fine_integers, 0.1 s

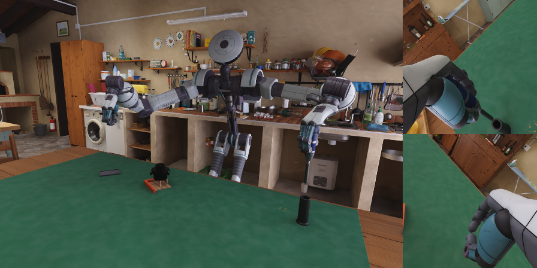R 825 -336 306, 0 0 -100, 91 42 0, 0, tips 24 46 134, 27 71 136, 8 54 93. L 735 622 309, 3 0 -100, -94 34 -3, 26, tips 21 -34 153, 34 -79 154, 9 -82 154. Base. Camera 1669 665 531, -86 -46 -21, -48 88 2
82534,-33558,30559,16856,26447,-39,0,2427,4576,13350,2700,7137,13567,847,5395,9260,73547,62150,30887,-17872,25569,-296,2607,2146,-3434,15314,3429,-7932,15432,879,-8229,15425,0,0,0

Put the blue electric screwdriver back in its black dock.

82510,-33633,30572,16853,26446,-35,0,2418,4581,13349,2697,7119,13556,845,5401,9276,73516,62761,30184,-17899,25515,-233,1106,2385,-6134,14503,3176,-6810,15109,894,-6708,14889,-9,1,0
